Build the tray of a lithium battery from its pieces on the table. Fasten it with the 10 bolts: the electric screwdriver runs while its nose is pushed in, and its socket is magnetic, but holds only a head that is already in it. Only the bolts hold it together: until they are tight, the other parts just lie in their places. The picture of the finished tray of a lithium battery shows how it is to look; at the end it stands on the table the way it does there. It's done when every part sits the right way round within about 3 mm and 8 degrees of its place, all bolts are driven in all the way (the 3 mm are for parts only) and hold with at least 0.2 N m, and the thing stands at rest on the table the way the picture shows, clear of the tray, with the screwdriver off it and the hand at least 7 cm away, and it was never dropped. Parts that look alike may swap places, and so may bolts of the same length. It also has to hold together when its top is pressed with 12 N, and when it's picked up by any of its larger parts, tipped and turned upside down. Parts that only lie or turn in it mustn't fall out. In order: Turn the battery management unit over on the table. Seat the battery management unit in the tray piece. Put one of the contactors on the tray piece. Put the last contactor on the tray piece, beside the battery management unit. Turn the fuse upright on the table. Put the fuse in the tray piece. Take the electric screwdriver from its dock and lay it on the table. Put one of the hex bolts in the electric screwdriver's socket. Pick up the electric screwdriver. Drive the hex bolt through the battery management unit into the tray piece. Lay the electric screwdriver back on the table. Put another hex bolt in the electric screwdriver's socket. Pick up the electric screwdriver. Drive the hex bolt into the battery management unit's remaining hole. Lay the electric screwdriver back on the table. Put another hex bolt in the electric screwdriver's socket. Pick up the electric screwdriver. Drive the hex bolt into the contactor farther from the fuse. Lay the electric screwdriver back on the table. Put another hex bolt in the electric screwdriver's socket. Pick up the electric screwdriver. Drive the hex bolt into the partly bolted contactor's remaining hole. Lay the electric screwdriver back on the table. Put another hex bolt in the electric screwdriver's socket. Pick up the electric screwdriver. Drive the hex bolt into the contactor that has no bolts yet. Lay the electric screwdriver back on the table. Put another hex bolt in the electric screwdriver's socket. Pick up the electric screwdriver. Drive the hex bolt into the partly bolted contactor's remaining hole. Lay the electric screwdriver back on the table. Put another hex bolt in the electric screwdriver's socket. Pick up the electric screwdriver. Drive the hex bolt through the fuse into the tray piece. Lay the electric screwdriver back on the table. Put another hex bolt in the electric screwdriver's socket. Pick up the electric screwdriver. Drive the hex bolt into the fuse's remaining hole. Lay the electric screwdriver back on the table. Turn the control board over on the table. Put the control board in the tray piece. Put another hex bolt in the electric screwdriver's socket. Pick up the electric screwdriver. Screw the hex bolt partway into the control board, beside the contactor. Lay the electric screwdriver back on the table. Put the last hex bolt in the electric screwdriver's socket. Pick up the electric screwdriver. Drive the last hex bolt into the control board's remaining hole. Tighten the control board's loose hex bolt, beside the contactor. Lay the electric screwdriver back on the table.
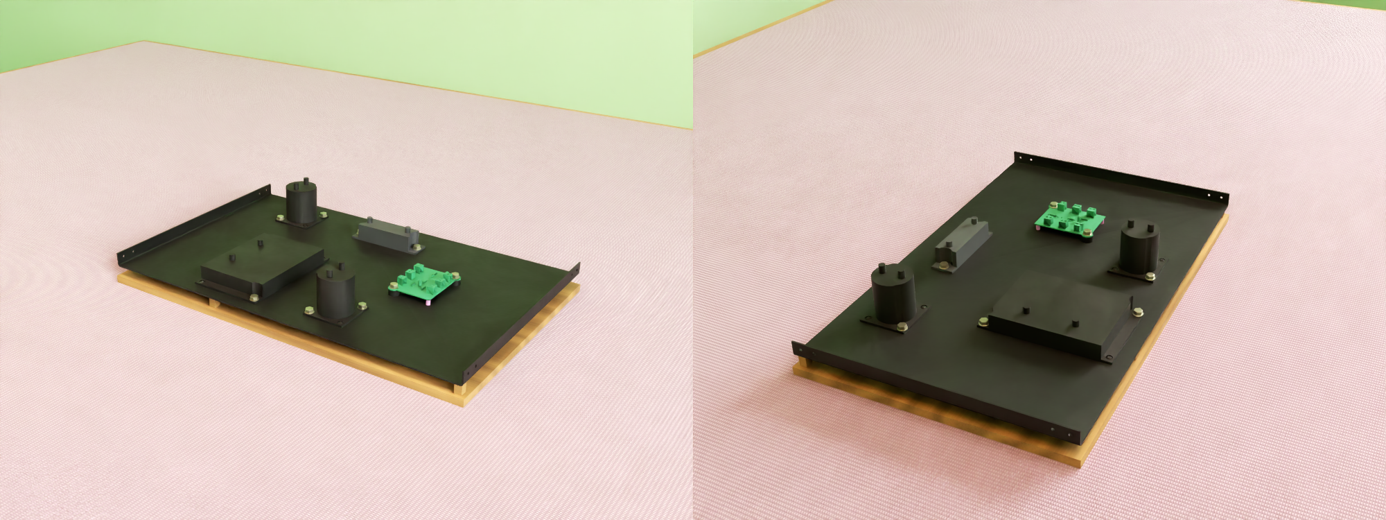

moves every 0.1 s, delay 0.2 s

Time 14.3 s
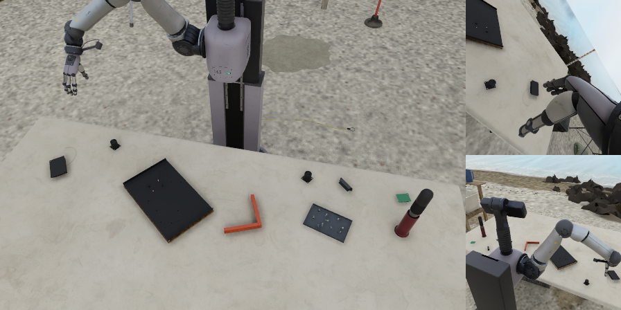C549 R351718530500600499475499403081t513490603i518589604m503589605r489590602e419638556

R501499500
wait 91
B501494500
B504483500
B507470501
B510458501
B512449501
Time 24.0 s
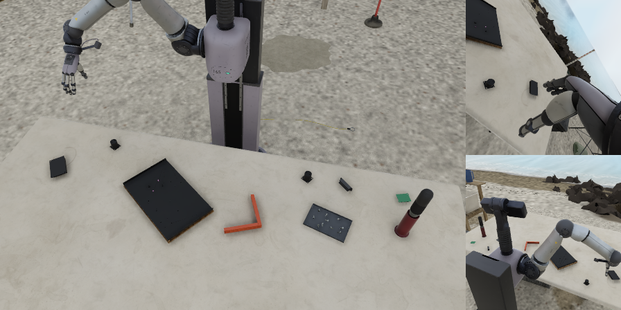C549 R347717530499600499475499403081t513490603i518589604m503589605r489590602e412638556

B514443501
B514440501
B514441501
B513444501
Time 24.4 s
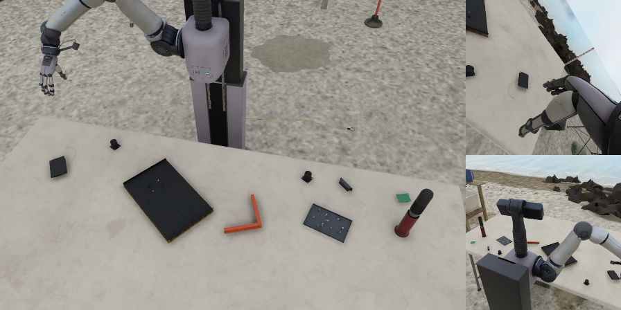C549 R323718529500600499475499403081t513490603i518589604m503589605r489590602e387638556

B512450501
B510459501
B507470501
B504483501
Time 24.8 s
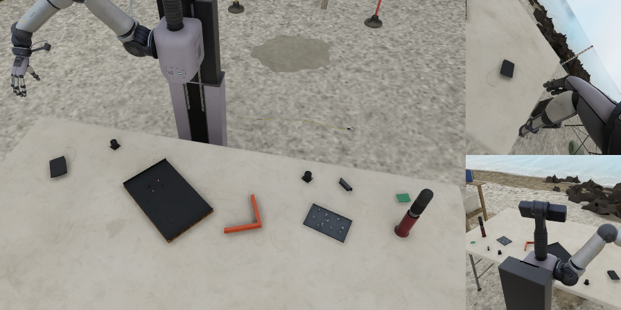C549 R298718529500600499476499403081t513490603i518589604m503589605r489590602e365638556

hold
hold
hold
hold
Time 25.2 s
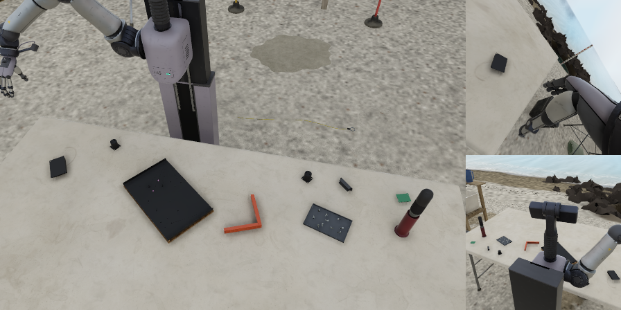C549 R292718528500600499476499403081t513490603i518589604m503589605r489590602e361638556

hold
hold
hold
hold
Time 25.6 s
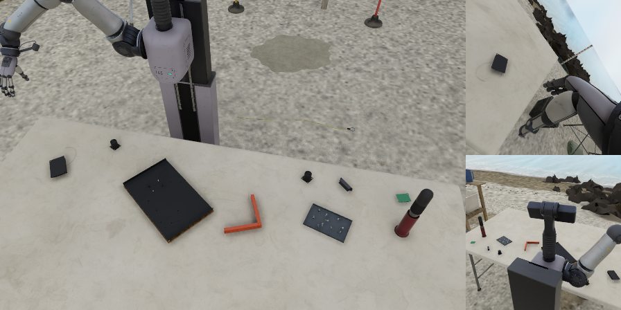C549 R292718529500600499476499403081t513490603i518589604m503589605r489590602e360638556

hold
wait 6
Ri499500500m500490501r500495501
Ri497500500m500464490r500472498
Ri496500500m501450470r501448478
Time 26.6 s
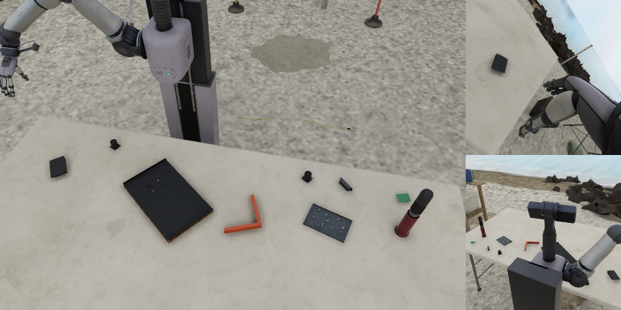C549 R292718529500600499476499403081t513490603i518589604m503589605r489590602e360638556

Ri496500500m502462462r502453460
Rm502482470r501473458
Rr501493474
Rm500498494
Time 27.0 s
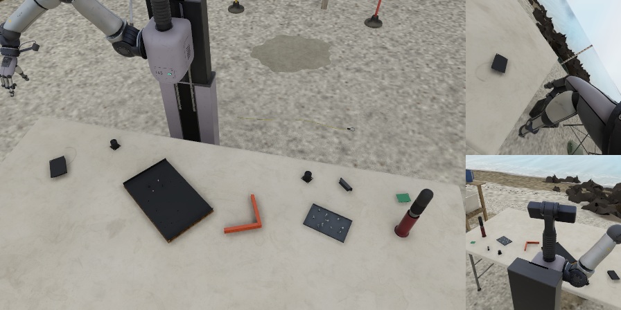C549 R292718529500600499476499403062t513490603i513588604m505539574r491536574e360638556

Rm500499496r500500496
hold
R502501497500501500500t500504501i500496501m500500498
R510509485500507500500i500495501e508501479
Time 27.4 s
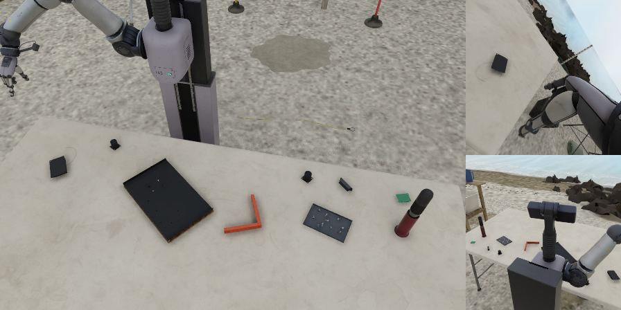C549 R292718529500600499476499403060t513489603i513588604m505536564r492534557e360638556

R518519471500515500500t500505501e518503460
R523528461500520500500t500506501i500499500r500500499
R525532458500522501500t500515502i500491501m500500498r500500498
R525534459500523500500t501525502i501480501m500500497r500500497
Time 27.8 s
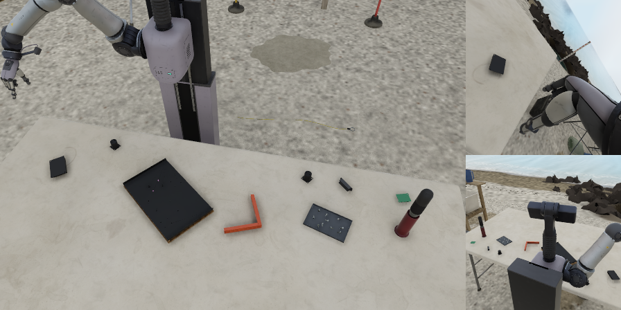C549 R296722523500600499466499406051t513494604i513579607m505537562r491534556e365639546

R525534460500523500500t501526500i501478499
R526533459500523500500t501516499i501488499m500500497r500500498
R526532458500522500500t499493498i499510497m500500502r500500502
R524531459500522500500t499479499i499523498m500500503
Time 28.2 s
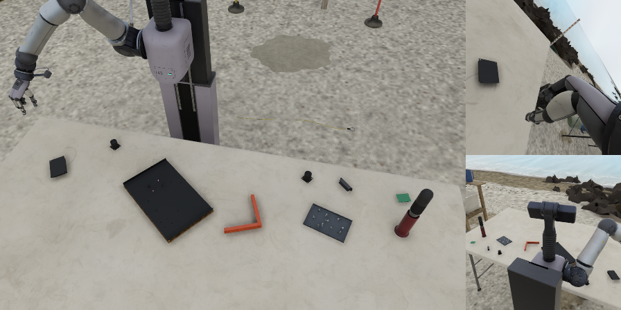C549 R303732510499600499444499417020t513515606i514560608m505537560r491534553e369640538

R523530459500522500500t499476499i499525498
R523529460500523500500
R525529460500523500500
R526529460500522500500
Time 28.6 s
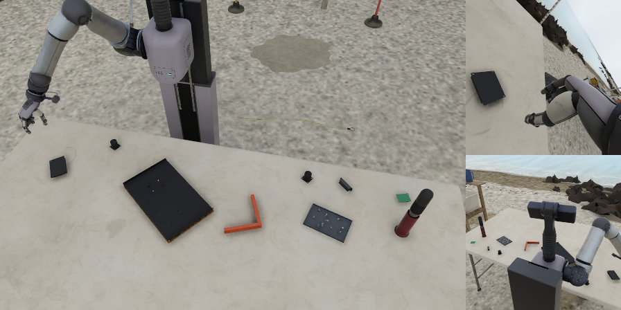C549 R313745494499600500422499437044t512501605i513579606m505537562r491534555e378647523

R525528462500521500500
R518519473500515500500
R510510486
hold
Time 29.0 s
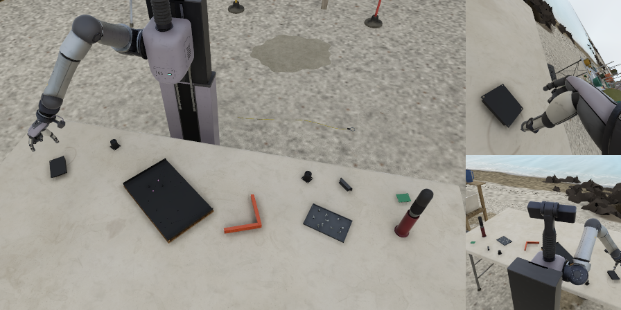C549 R321755481500600500408500460051t513496604i513583605m505537562r491534555e385656514

hold
hold
hold
hold
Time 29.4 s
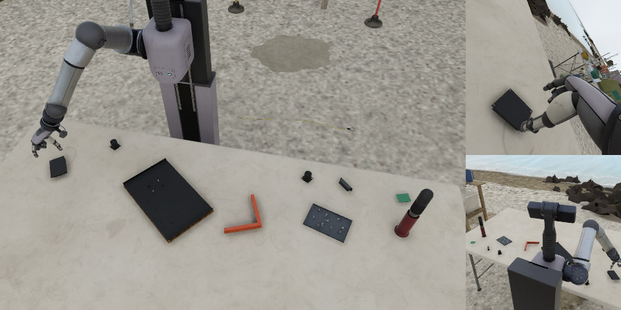C549 R323756478500600500407500464051t513496604i513583605m505537562r491534555e385657513

hold
R502499501
R504501500499499499500
R508505497498497497500
R512510494497495494500
R517514491496492491500
R521516488494491490500e478500505
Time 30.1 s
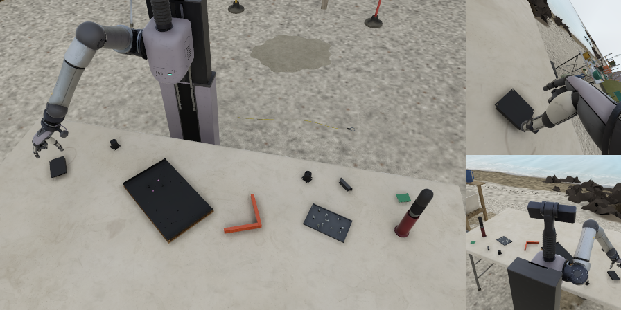C549 R325758477503600499408502461051t513496604i513583605m505537562r491534555e385657513

R525516485491489489500
R527513481488488490500e471501508
R527510477486488491500e468503511
R525504474483489493500e465504513
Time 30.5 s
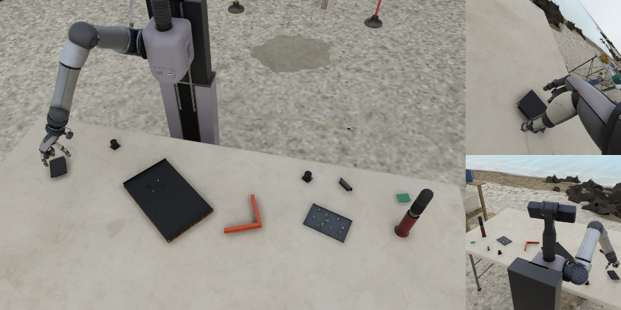C549 R333764472516598491414509449051t513496604i513583605m505537562r491534555e377658514

R520499472481491496500e462505516
R514493472479493500500e461507518
R506488473480497504500e460509520
R498484477482501508500e460511522
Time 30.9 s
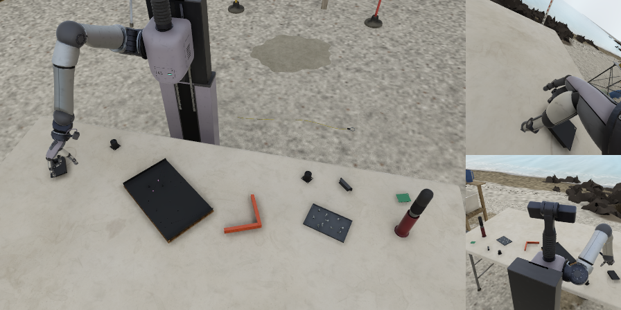C549 R340765462524593472421502439051t513496604i513583605m505537562r491534555e364659519

R490482483485506511500e460512525
R482482490490510513500e462514527
R476484498496513513500e464516528
R473486506502515512500e466517529
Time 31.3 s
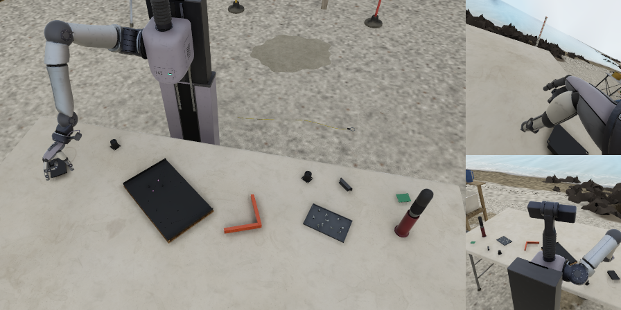C549 R337760455512588455419482444051t513496604i513583605m505537562r491534555e351663527

R472490515507516510500e469517529
R474494522512515507500e472518529
R478497526516513504500e475518529
R483499529519511501500e479518527
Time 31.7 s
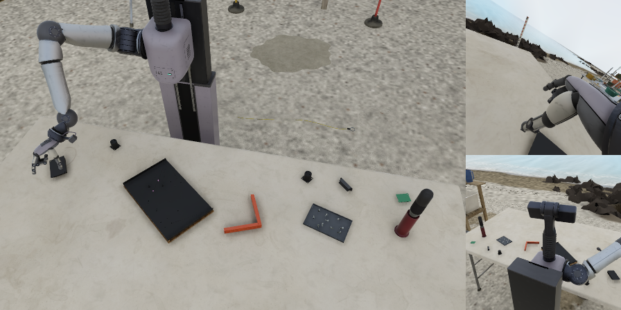C549 R327756459493591460413474458051t513496604i513583605m505537562r491534555e340669537

R488501530520509498500e482517525
R493502529519506496500e485515523
R497501527517504494500e488513521
R500501524515502494500e490511518
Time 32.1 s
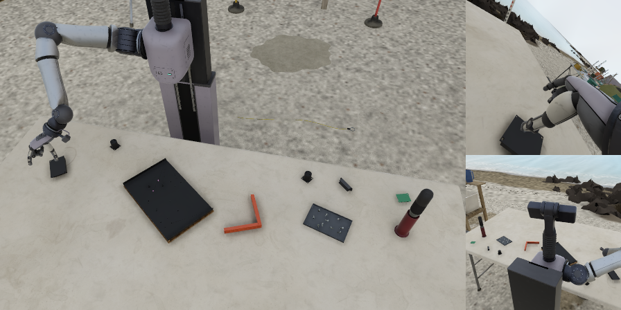C549 R322756469490598482408485464051t513496604i513583605m505537562r491534555e333675546

R502500520513500494500
R502500515510500495500e495507511
R502500509506500496500
R501500505503500498500
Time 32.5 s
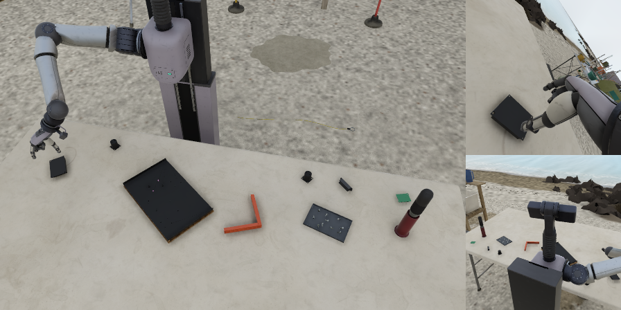C549 R322756477498600498407497464051t513496604i513583605m505537562r491534555e331678551

R501499502
hold
hold
hold
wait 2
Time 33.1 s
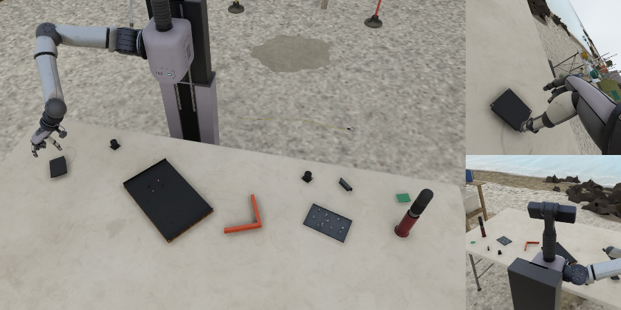C549 R322757479499600501407500464051t513496604i513583605m505537562r491534555e330679553

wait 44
R501500500501500500500
R502504496509500504500
R504509491519500508500
R507513486527501511500
R509516484530501512500
R510517484530501512500
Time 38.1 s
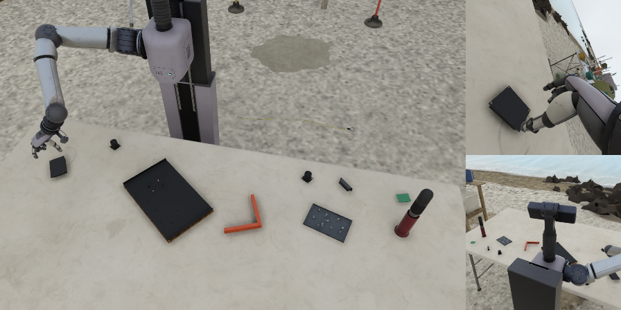C549 R322759477492598519407500464051t513496604i513583605m505537562r491534555e336676540

R510517485530501512500
R510518485530501512500
R510518485529500511500
R509513489521500508500
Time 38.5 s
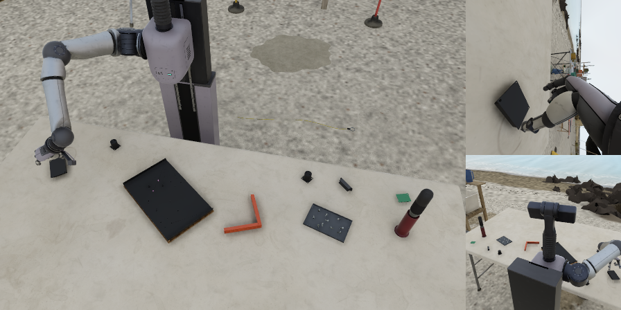C549 R325764472480583553406499465051t513496604i513583605m505537562r491534555e350683518

hold
R502501499
hold
hold
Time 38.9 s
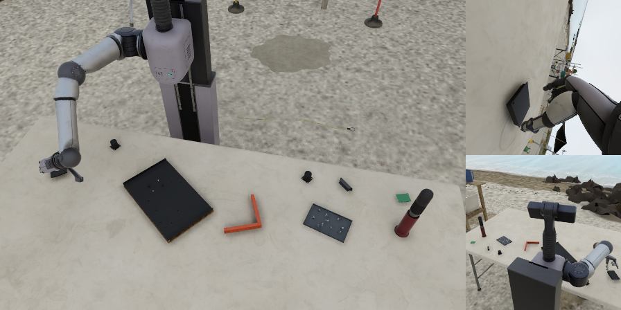C549 R327767470475570567406499465051t513496604i513583605m505537562r491534555e359692510

hold
hold
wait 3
R502500501e497502501
R504501501501499499500e494507503
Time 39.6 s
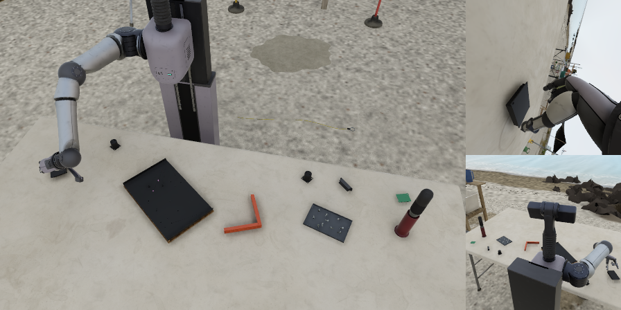C549 R326767469475570567406499465051t513496604i513583605m505537562r491534555e359692510

R505503501e490512506
R505503501501499499500e486517509
R502499501e484518511
R498496502499500501500e485517512
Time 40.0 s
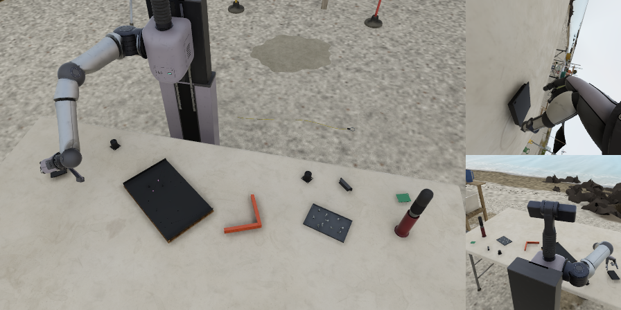C549 R328768469475569567407500464051t513496604i513583605m505537562r491534555e356696512

R496494502499501501500e487513510
R497494501499501501500
R499496501
hold
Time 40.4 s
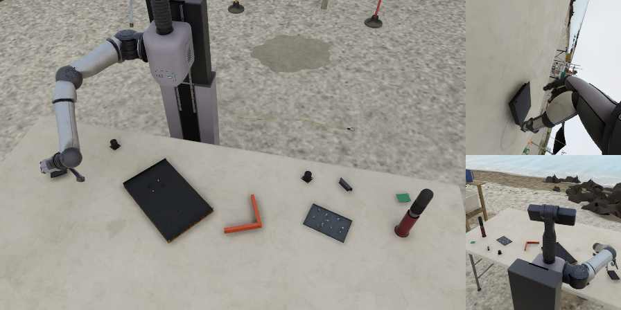C549 R327768470474570567407500464051t513496604i513583605m505537562r491534555e352700515

hold
hold
hold
hold
hold
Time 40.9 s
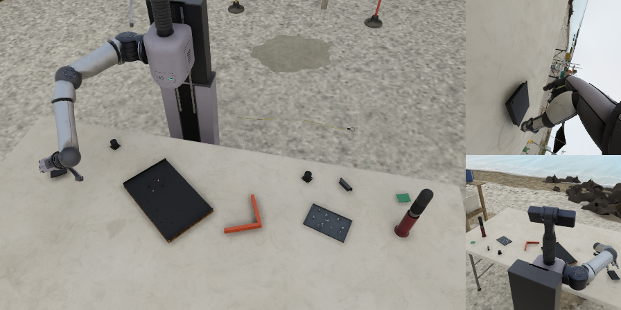C549 R326767470475570567406500465051t513496604i513583605m505537562r491534555e351700515

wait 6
R501501501
R500509501
R499517501
R500522501
R501520501
R501513501
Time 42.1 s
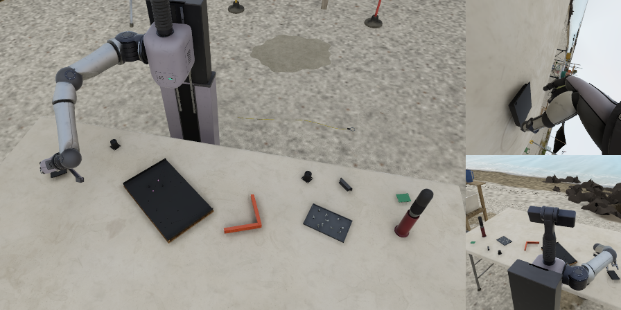C549 R326771470475570567406500465051t513496604i513583605m505537562r491534555e352703514

hold
hold
hold
hold
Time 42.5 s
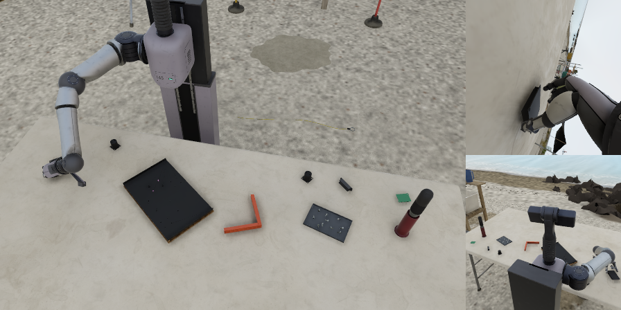C549 R326775470475570567406500465051t513496604i513583605m505537562r491534555e353706514

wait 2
R501500501
R501502501
R501504501
R501504501
R501504500
R501504500
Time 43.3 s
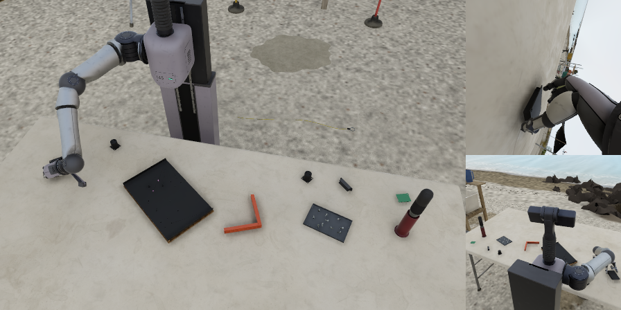C549 R326777470475570567406500465051t513496604i513583605m505537562r491534555e353706514

hold
R501501501
hold
hold
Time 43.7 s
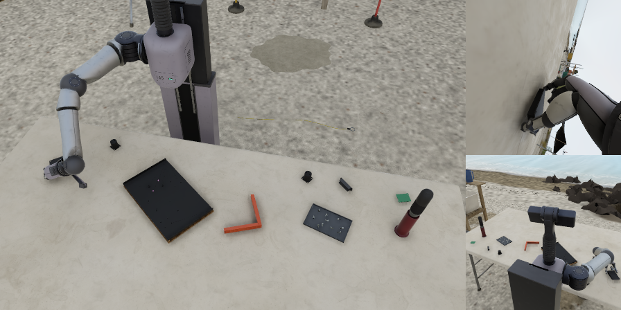C549 R326778470474570567406500465051t513496604i513583605m505537562r491534555e354707513

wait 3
Rt500506500i500494500
hold
Ri500494500
Rt500505500i500494500
Rt500505500i500494500
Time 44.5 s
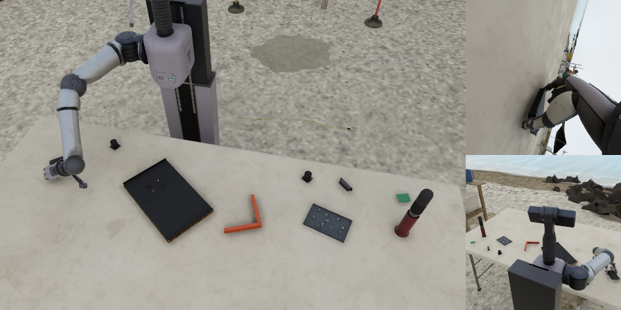C549 R326778470474570567406500465043t513501604i513577605m505537562r491534555e354707513

Rt500505500i500494500
Rt500502500i500497500
Rt500508500i500491500m500500499r500500499
Rt501515500i501485500m500500497r500500497
Rt501517500i501483499
Rt501518499i501483498m500500497
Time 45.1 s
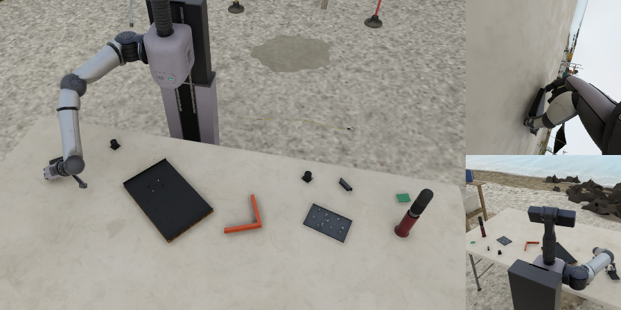C549 R326778470475570567406500465038t513504604i513572605m505537562r491534555e354707513

Ri501483498m500500497r500500498
Rr500500498
Rm500500497r500500498
Rr500500498
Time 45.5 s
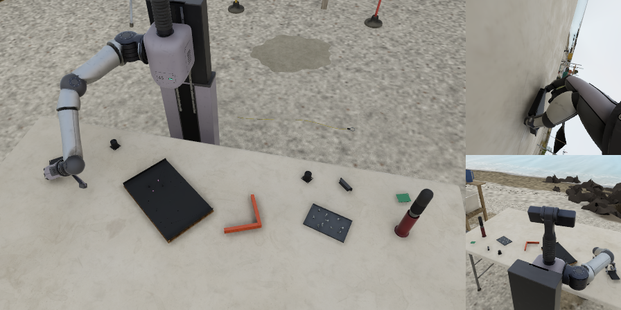C549 R326778470475570567406500465037t513505605i513571605m505537557r491534551e354707513

Rm500500498r500501498
Rm500500498r500501498
R501495501m500500498r500501498
R501485501m500501498
R501475501499500500500r500501499
R502469501497500499500t500517499r500501499
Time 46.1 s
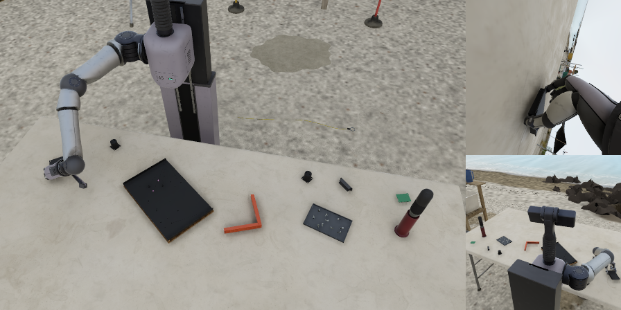C549 R326778470475570567406500465037t513505605i513571605m505537554r491535548e353706514

R502470501495502498500
R501474501490504496500
R500479502484506495500
R499485504477507493500
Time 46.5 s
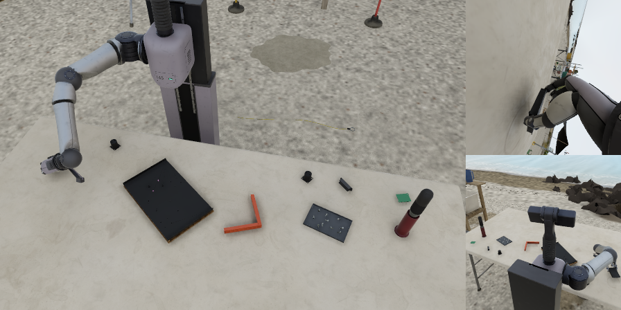C549 R326769470475572565406499465038t513504605i513571605m505538553r491536547e350701516

R498489506473509492500
R497491507470510491500
R497492506469510492500
R498493506468510493500
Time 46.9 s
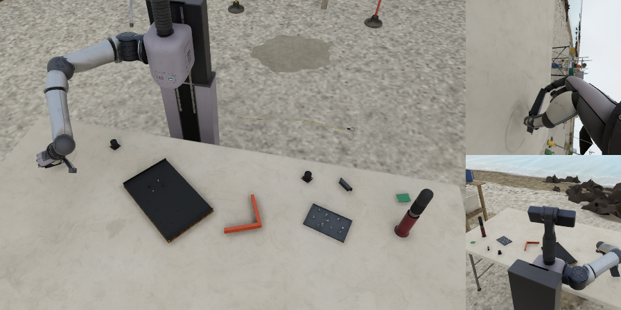C549 R326764471488589544403499474037t513504605i513571605m505538553r491536547e340694528

R498494506468510494500e476505545
R498494507468510495500
R498495507468510496500
R499495507468510497500
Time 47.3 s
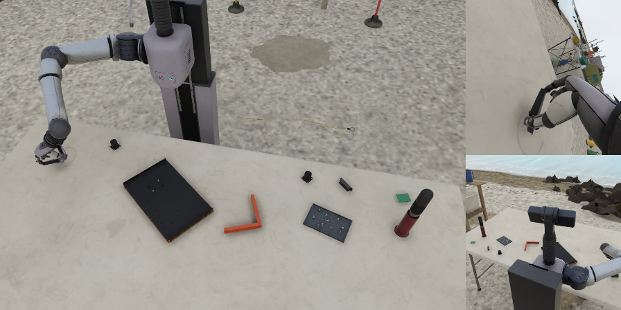C549 R325763472499600508401500487037t513505605i513571605m505538553r491536547e331695543

R499496507468510498500
R499497507467510499500
R499498507467510500500
R500498506467510501500
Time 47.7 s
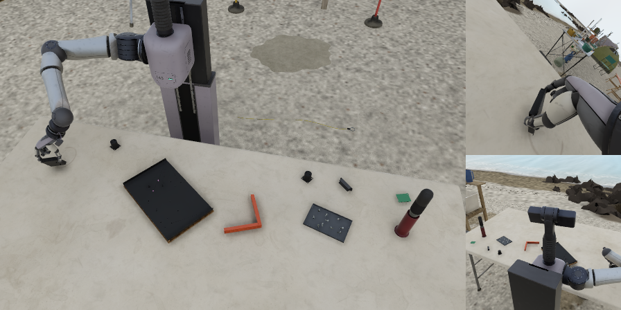C549 R324762473500595469400500499037t512505605i513571605m505538553r491536547e327698557

R500498505468510502500
R500498504468510503500
R500498504468510504500
R501498504467510505500
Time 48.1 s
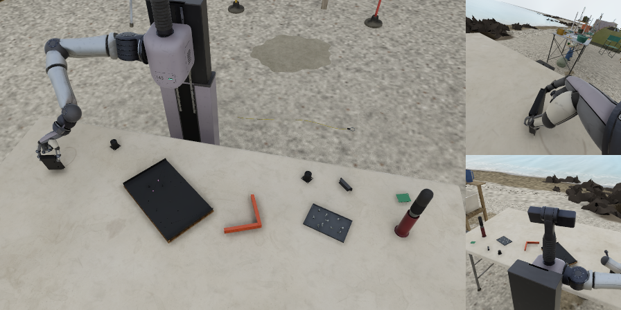C549 R323762474493576436401500511037t512505605i513571605m505538553r491536547e326702565

R502498504470509505500
R502498502480506503500
hold
hold
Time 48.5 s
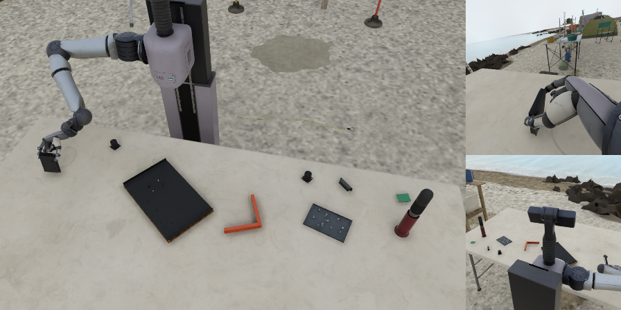C549 R323761474480548415403500523037t512505605i513571605m505538553r491536547e326705563

hold
hold
hold
hold
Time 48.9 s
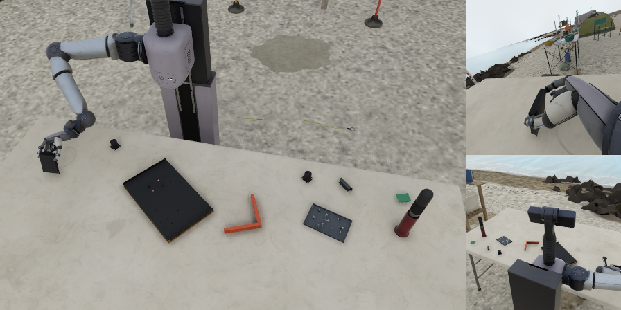C549 R323761474479544413403501524037t512505605i513571605m505538553r491536547e326705563

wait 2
R501501500
R502503500
R502505500
R501506501
R501506501
R501506501
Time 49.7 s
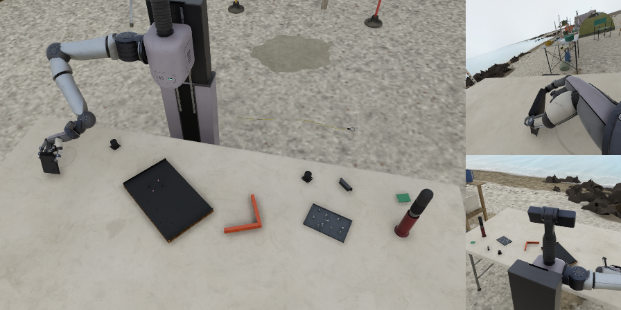C549 R323762474479544413403501524037t512505605i513571605m505538553r491536547e326705562

R501506500
R501506500
R501506500
R501506500
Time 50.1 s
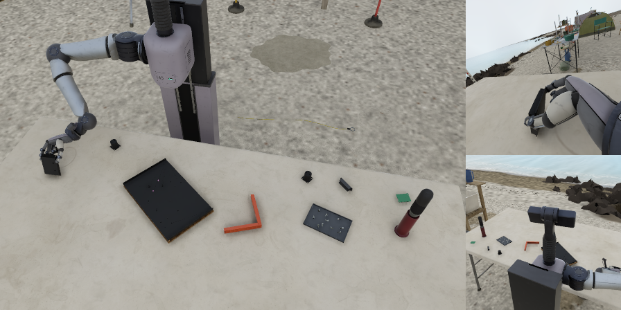C549 R323765474479544413403501524037t512505605i513571605m505538553r491536547e326706561

R501498500
hold
Rt498517499
hold
